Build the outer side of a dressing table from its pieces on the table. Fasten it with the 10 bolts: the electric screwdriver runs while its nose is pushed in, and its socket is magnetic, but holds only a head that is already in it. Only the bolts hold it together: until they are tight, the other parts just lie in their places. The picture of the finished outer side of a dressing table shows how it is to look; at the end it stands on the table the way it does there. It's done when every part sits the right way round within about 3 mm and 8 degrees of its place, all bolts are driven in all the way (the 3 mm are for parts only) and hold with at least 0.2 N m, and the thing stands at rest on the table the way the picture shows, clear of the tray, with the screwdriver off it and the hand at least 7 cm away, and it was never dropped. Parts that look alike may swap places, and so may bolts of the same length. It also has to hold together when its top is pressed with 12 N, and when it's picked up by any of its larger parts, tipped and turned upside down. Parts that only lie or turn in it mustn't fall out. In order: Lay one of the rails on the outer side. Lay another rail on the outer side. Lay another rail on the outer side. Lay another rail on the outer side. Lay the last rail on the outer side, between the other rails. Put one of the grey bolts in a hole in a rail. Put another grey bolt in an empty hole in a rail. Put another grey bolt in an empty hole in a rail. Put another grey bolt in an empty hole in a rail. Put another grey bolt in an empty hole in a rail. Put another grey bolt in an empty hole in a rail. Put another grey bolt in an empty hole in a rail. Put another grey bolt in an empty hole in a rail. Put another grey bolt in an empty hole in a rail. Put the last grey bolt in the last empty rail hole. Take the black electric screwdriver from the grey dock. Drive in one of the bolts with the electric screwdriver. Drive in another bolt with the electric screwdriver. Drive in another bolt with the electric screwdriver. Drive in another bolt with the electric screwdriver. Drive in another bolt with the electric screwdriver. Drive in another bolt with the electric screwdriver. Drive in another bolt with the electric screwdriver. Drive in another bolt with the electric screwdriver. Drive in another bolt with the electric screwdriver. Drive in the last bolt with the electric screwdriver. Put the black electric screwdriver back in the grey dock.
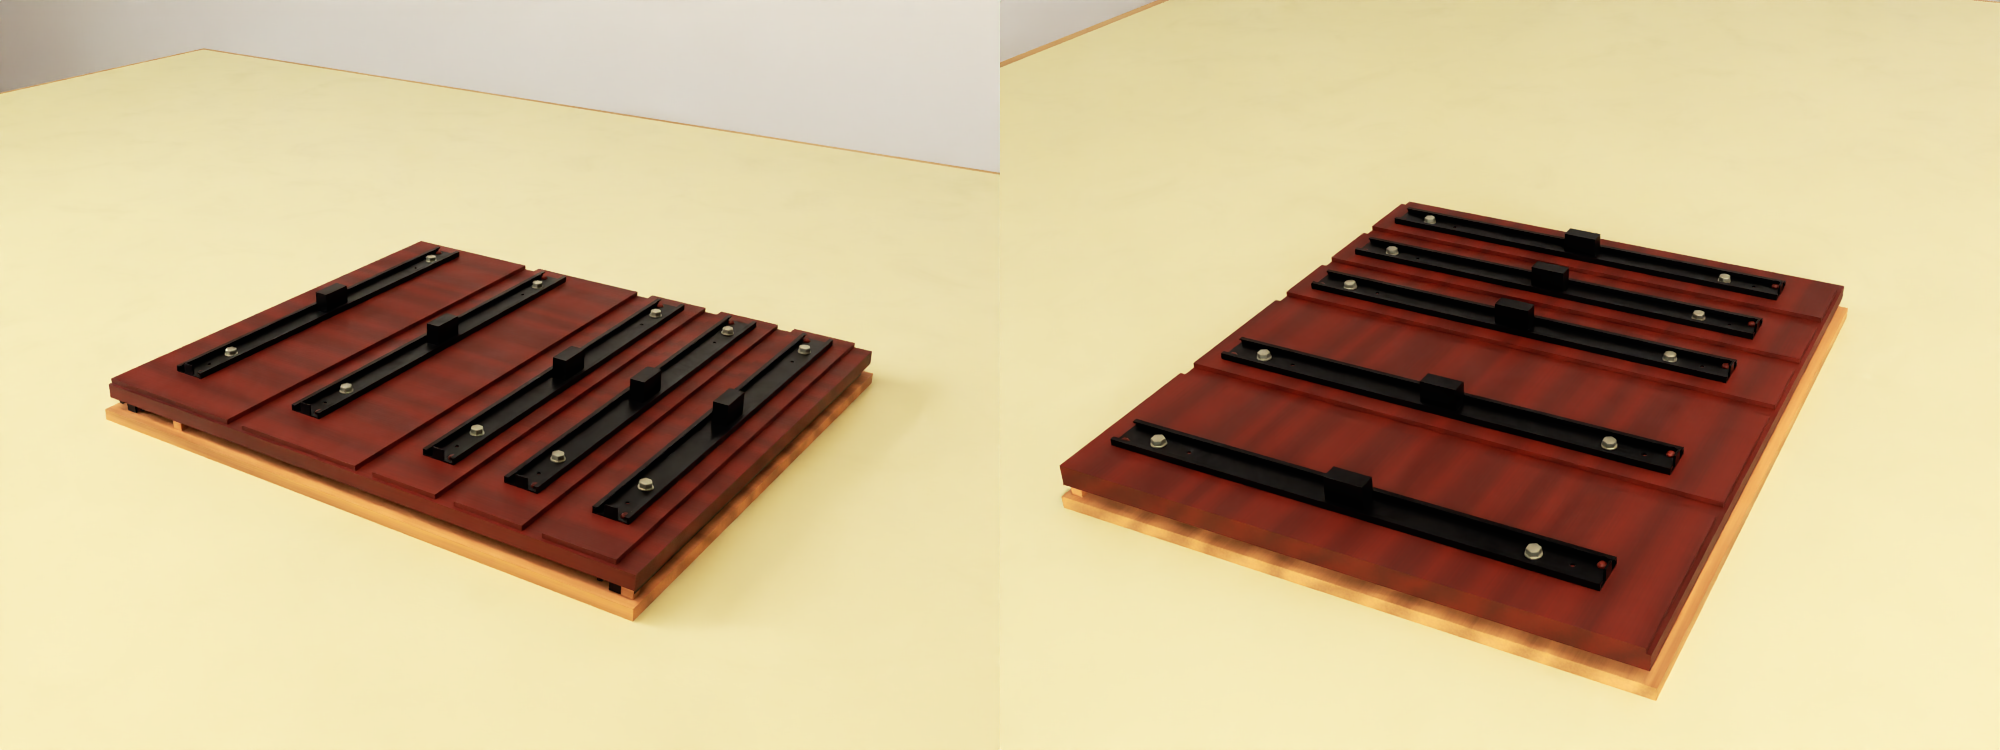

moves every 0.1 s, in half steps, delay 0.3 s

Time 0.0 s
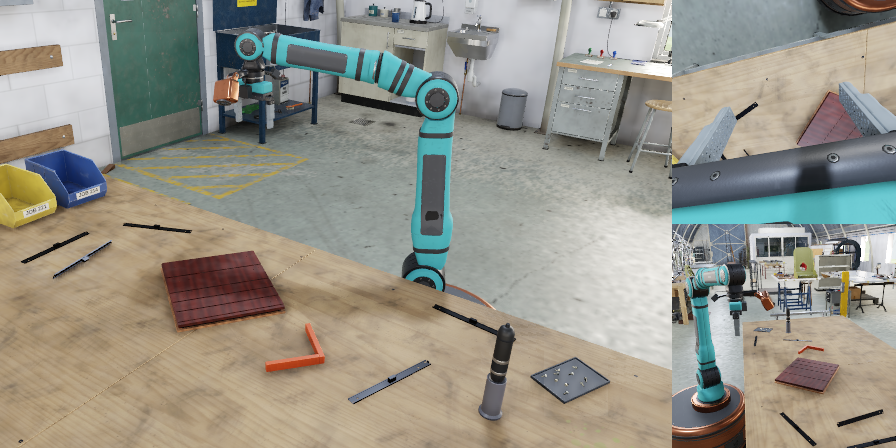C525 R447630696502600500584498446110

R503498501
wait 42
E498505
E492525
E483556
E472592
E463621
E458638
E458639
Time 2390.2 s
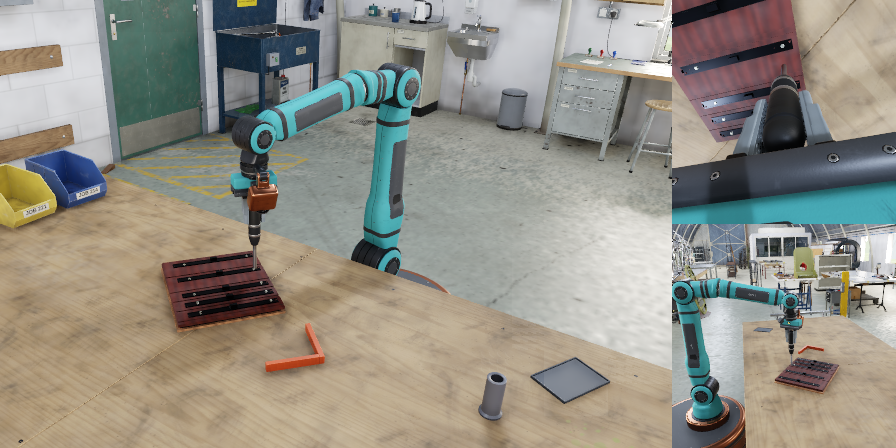C525 R457669606500600500593500537032

R503510493
R503508499
R502504501
hold
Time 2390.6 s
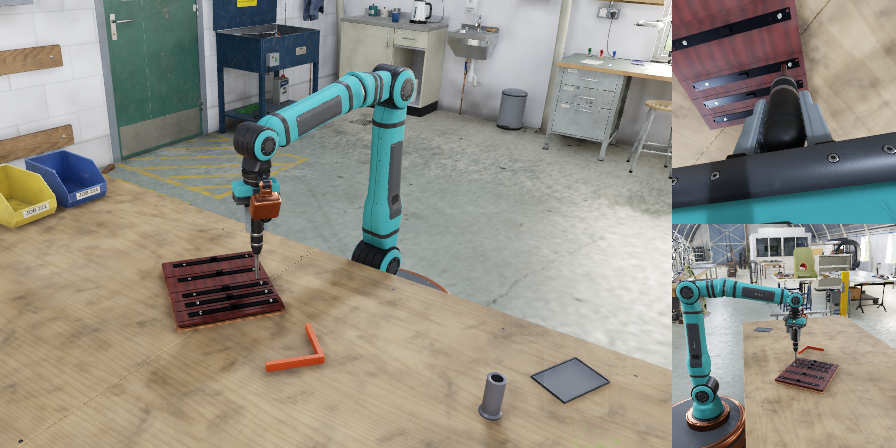C525 R459670596500600500593500537032

hold
hold
hold
hold
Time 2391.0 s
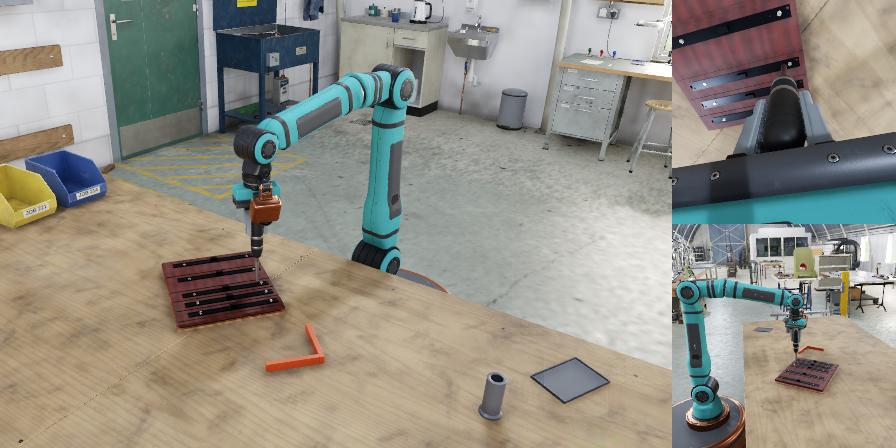C525 R459672596500600499593500537032

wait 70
R507496503
R515498506
R519500507
R519502507
R511504504
hold
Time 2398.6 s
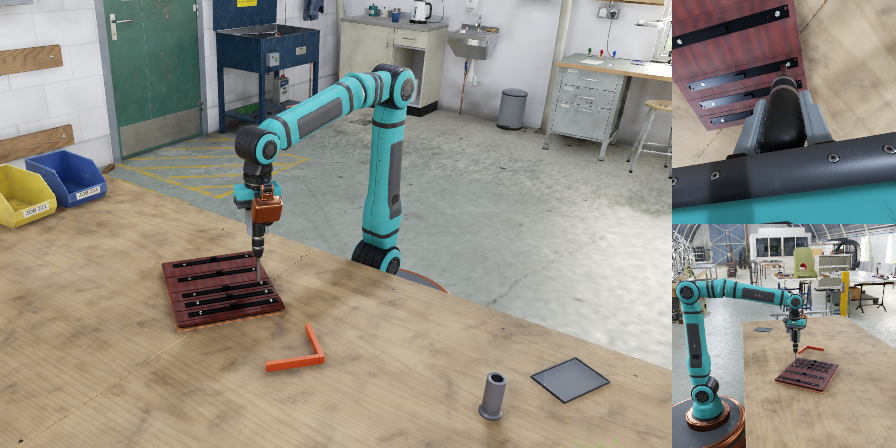C525 R460672596500600499593500537032

R503500503
R501500503
R501502503
R502502501
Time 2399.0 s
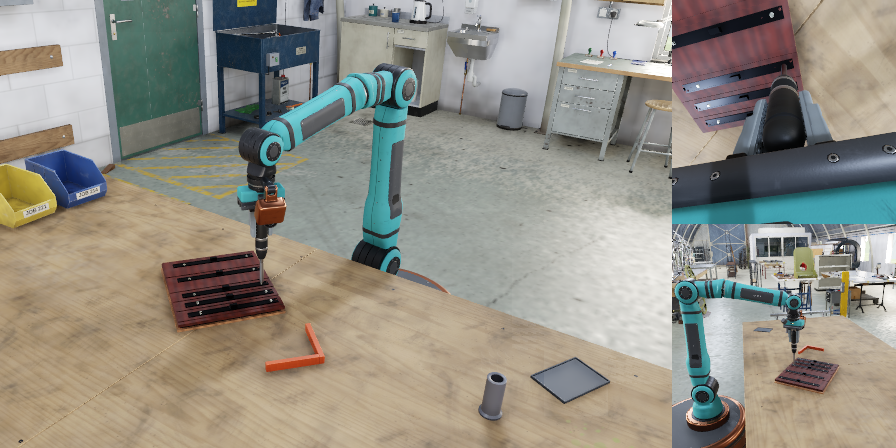C525 R462673597500600500593500537032

R502504501
R502506501
hold
R500506500
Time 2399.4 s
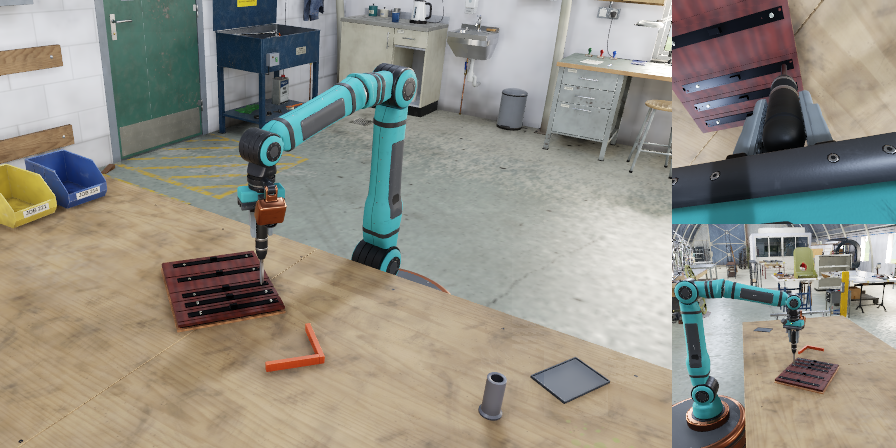C525 R462674597500600499593500537032

hold
hold
R502506501
R502508501
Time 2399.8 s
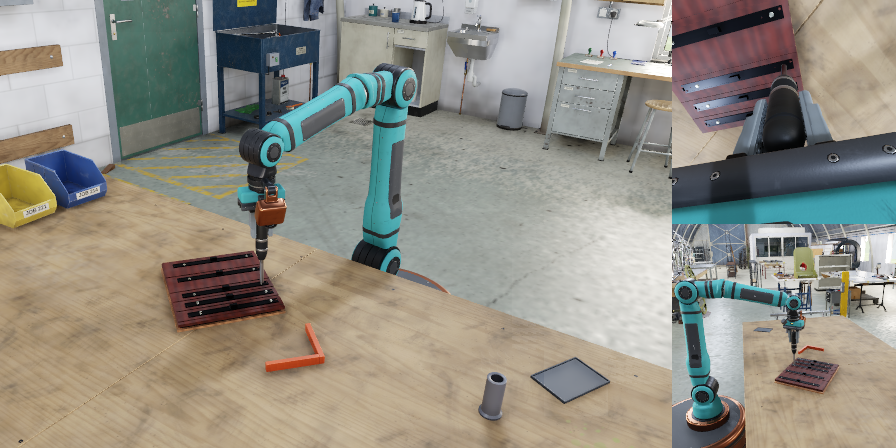C525 R462674597500600499593501537032

R502510501
R502510501
R502512501
hold
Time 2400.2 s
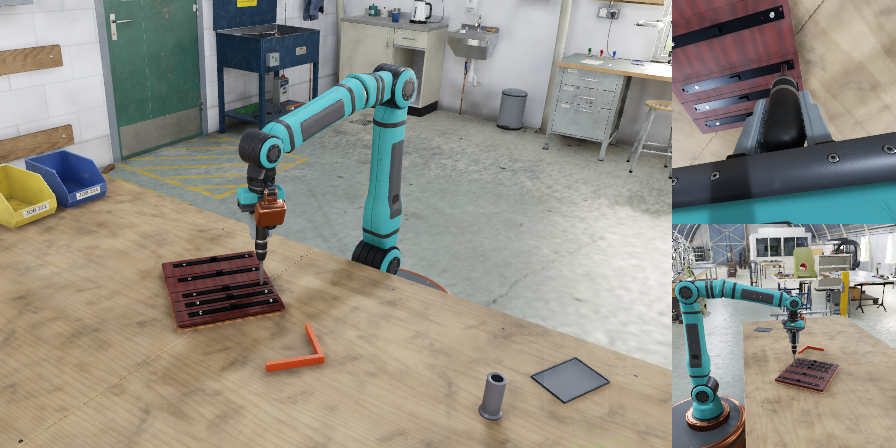C525 R462675597500600500593500537032

R502510501
hold
R502510501
hold
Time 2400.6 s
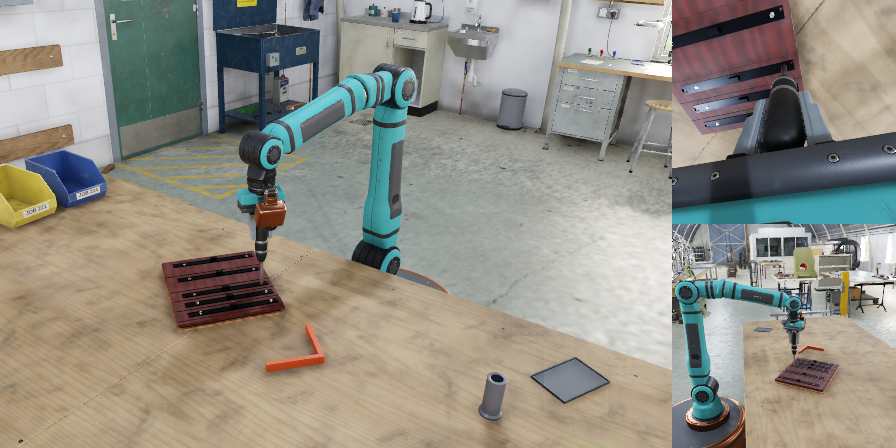C525 R462675597500600500593501537032

hold
hold
hold
hold
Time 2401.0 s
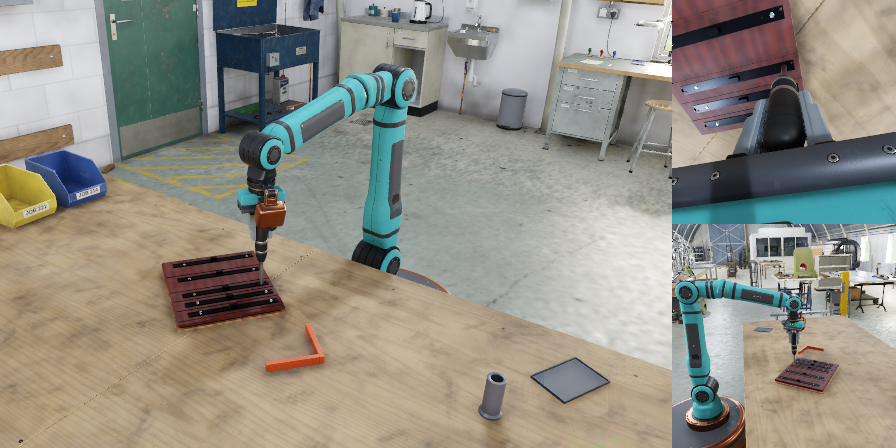C525 R462675597500600500593501537032

hold
hold
hold
hold
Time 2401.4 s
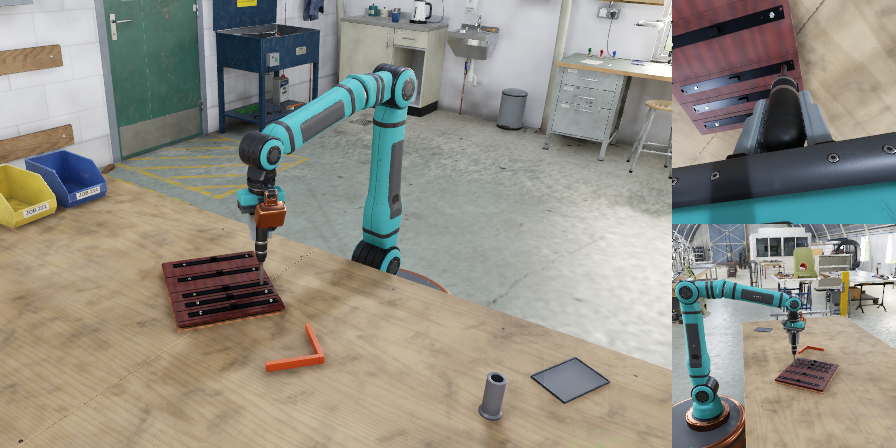C525 R462676597500600500593500537032

hold
hold
hold
hold
